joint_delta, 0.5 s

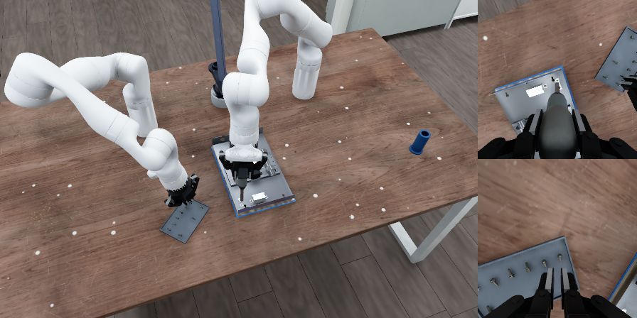R joints -37 58 -64 108 49 54 158, 454 -263 56, -11 19 -98, -43 87 22, 8. L joints 58 50 35 55 -26 81 -9, 507 -99 198, 0 0 -100, -34 -94 0, 34. Camera 1131 -337 1096, -58 21 -78, 32 95 1

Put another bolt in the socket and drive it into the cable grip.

R586460538540614495502501 L500499500501500499500466
